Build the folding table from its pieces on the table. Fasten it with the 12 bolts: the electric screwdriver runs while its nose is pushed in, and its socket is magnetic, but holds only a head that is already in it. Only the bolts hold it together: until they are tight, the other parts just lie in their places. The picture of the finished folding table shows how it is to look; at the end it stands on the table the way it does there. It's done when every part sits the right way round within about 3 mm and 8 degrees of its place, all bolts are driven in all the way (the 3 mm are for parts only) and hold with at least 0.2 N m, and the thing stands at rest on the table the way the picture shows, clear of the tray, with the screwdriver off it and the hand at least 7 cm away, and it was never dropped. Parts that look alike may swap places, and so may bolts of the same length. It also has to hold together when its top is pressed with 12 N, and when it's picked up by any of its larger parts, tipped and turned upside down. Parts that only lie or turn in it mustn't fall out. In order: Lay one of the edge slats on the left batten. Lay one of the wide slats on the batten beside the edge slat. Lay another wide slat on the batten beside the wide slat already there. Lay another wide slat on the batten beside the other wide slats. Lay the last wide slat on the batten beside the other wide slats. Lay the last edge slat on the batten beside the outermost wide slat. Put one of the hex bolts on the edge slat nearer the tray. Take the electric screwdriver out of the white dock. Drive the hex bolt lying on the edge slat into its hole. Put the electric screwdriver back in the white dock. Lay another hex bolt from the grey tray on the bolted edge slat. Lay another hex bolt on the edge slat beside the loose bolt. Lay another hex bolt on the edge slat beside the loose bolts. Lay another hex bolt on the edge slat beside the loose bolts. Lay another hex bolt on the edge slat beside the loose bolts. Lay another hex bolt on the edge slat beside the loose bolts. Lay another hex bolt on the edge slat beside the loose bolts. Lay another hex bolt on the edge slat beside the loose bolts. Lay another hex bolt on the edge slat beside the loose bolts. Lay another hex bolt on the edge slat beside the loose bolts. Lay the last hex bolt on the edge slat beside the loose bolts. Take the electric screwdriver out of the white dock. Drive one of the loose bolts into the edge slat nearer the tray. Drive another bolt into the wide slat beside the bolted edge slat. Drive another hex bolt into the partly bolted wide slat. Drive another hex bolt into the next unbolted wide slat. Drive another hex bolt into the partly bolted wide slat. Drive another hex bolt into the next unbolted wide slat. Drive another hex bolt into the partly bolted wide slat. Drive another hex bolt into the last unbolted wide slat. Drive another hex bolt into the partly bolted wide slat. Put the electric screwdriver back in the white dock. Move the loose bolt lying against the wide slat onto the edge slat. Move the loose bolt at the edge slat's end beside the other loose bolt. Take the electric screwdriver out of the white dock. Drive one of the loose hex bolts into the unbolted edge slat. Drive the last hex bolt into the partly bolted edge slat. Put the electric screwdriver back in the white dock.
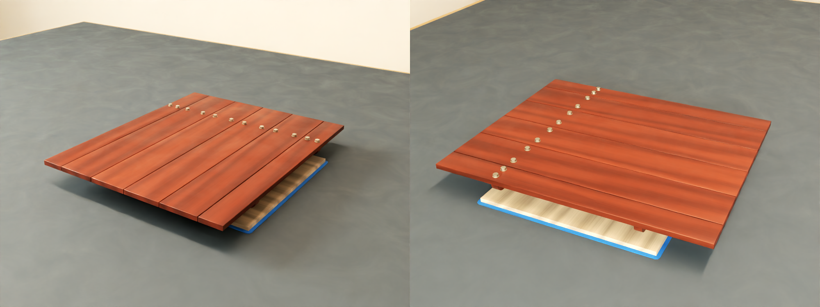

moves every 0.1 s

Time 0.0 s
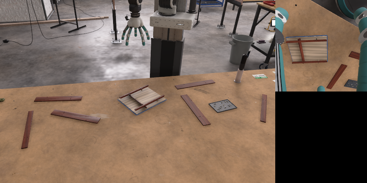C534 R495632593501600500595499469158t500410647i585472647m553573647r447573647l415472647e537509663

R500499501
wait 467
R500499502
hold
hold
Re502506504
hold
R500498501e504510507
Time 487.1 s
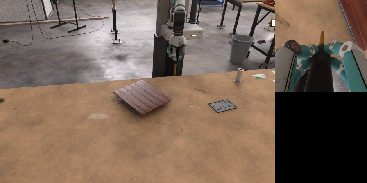C534 R557651564503600504432500573026t500478646i521493647m512517646r488517646l480493646e572555658

R448499487500516500500r519475478
R448498487500517500500
R448498487500517500500
R450500487500516500500
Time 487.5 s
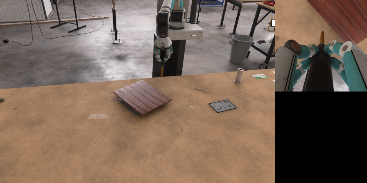C534 R535651557505600503452499588026t500478646i521493647m512517646r488517646l480493646e562563652

R454506489501515501500
R465512493500507501500
R485516500497488503500m484470475
R503515507494471505500
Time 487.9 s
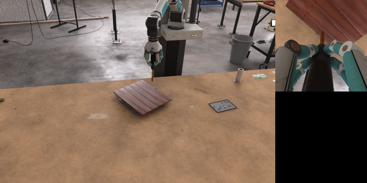C534 R523657555503600502449500586026t500478646i521493647m512517646r488517646l480493646e556571647

R513509511494462507500i466512475
R513503511495460509500
R512502510496460509500
R512504510497460510500
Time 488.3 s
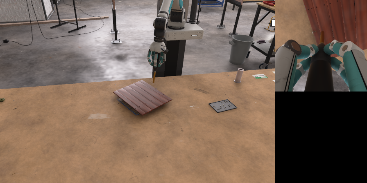C534 R528660559492599493410496544026t500478646i521493647m512517646r488517646l480493646e561562654

R512504511498460511500
R512504511500460511500i466512474
R512503511501460512500
R511504510502460513500
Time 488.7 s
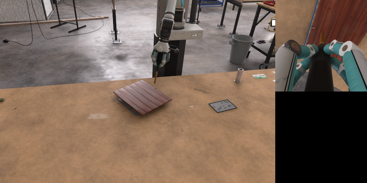C534 R532663563481597484403479487026t500478646i521493647m512517646r488517646l480493646e566555660

R511503510503461514500
R511503510504462515500
R512503510505462515500
R511504511506463516500
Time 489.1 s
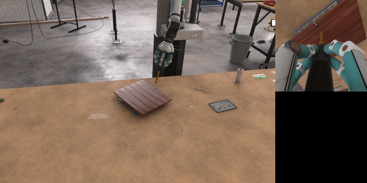C534 R537665567471593476433462436026t500478646i521493647m512517646r488517646l480493646e571551665

R511504510507463517500
R511505510508464518500
R511505510509465519500r518475479
R511506511510465519500
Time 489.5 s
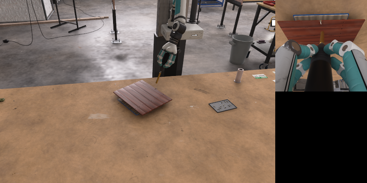C534 R541668571462587468487461409026t500478646i521493647m512517646r488517646l480493646e575548668

R511506510511466520500
R511506509512467521500m484469475l531508478
R511507509513467522500
R511507510514468522500
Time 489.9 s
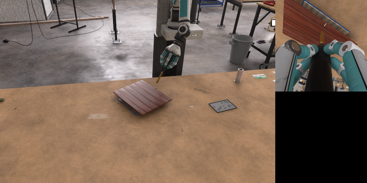C534 R546671574453579462542483411026t500478646i521493647m513517646r488517646l480493646e578548669

R510508510514469523500i466513475
R510508509515470524500
R510509509516471524500
R510509510517472525500l531507478
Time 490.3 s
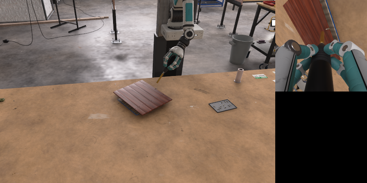C534 R550675578444571456576522439026t500478646i521493647m513517646r488517646l480493646e582549667

R510510511518472525500
R511510510518473526500
R510510509518475527500
R510512509519476527500
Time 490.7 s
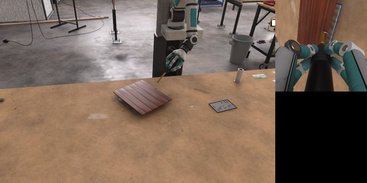C534 R554679581437560450575564482026t500478646i521493647m513517646r488517646l480493646e587552662

R509512509520477527500t501525485
R509513509521478528500
R509513509521480529500
R510513509522481529500i466512474
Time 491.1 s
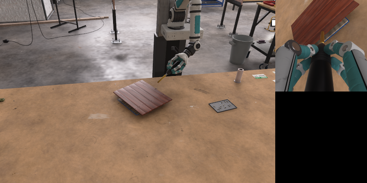C534 R558685585431548446541588526026t500478646i521493647m513517646r488517646l480493646e593559655

R510512509522482529500
R509512509523483530500
R509512509523484530500t501524485
R509512509524485530500t501524485
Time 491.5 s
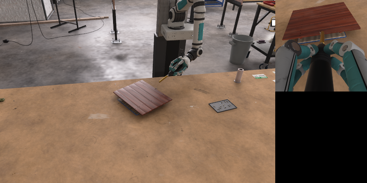C534 R562690588426535442491580560026t500478646i521493647m513517646r488517646l480493646e600568648

R509512509524487531500
R509513508524488531500t501525485i466513474
R509514507525490531500t501525485
R505517505521492526500t501524485
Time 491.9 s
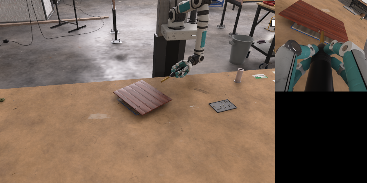C534 R566696591423522440451540577026t500478646i521493647m512517646r488517646l480493646e608580642

R497521499512495515500t501524485r518476479
R489521495505498506500t501524485
R487512493t501525485
R490503494t501525485
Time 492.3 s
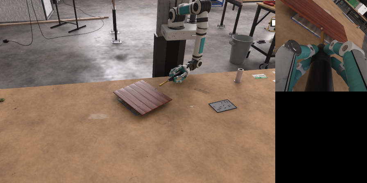C534 R562703588423519439446529579026t500478646i521493647m512517646r488517646l480493646e608590637

R495499497t501524485
Rt501524485
Rt501524485
Rt501525485
Rt501525485
Rt501524485
Rt501524485r518476480
Rt501524485
Rt501525485
Rt501525485
Rt501524485m484469474
Rt501524485
Rt501524485
Rt501524485
Rt501524485
Rt501525485
Rt501525485
Rt501524485
Rt501524485
Rt501524485l531507479
Rt501524485
Rt501525485
Rt501525485
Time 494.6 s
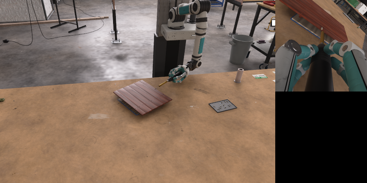C534 R562703588423519439446530579026t500478646i521493647m512517646r488517646l480493646e607590636

R499499499t501524485
R498500497t501524485
R496500495t501524485
R493500494t501524485
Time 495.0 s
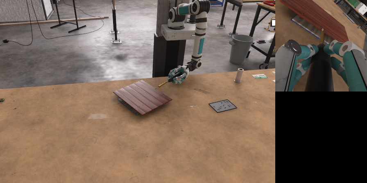C534 R561704586423519439446530579026t500478646i521493647m512517646r488517646l480493646e606590636

R493500496t501524485r518477480
Rt501524485
Rt501525485
Rt501525485
Rt501524485
Rt501524485
Rt501524485
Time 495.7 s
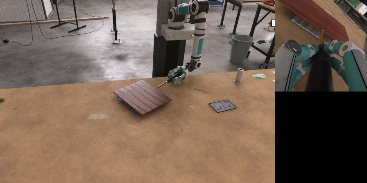C534 R560704585423520439446530579026t500478646i521493647m512517646r488517646l480493646e605591635

R497499499t501525485
R495499496t501525485m485469475
R494499496t501524485
Rt501524485
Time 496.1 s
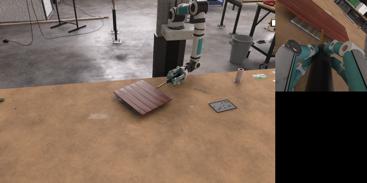C534 R558704584423520439446530579026t500478646i521493647m513517646r488517646l480493646e603591635

Rt501524485
Rt501525485
Rt501525485
Rt501524485
Rt501524485l530507479
R498499500t501524485
R497499499t501525485
R496499498t501525485
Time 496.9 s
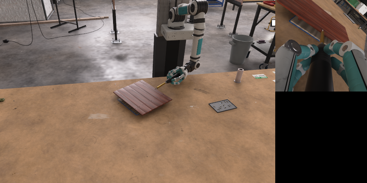C534 R558704583423519439446530579026t500478646i521493647m513517646r488517646l480493646e603591635

R496499498t501524485
R496500499t501524485
R496500499t501524485r518477481
Rt501525485
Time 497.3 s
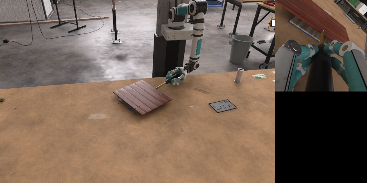C534 R556704582423520439446530579026t500478646i521493647m513517646r488517646l480493646e601591634

R498500499t501524485
R497501499t501524485
R497501499t501524485
R497501499t501524485
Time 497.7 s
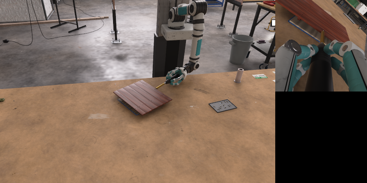C534 R556705582423519439446530579026t500478646i521493647m513517646r488517646l480493646e601592634

R496501499t501524485
R496500498t501524485
R495500498t501524485
R495500498t501524485
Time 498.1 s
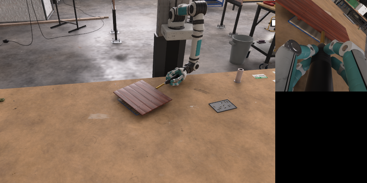C534 R556705582423519439445530578026t500478646i521492647m513517646r488517646l480493646e601593633

R495500497t501524485
R495500497t501524485
Rt501524485
R497500499t501524486
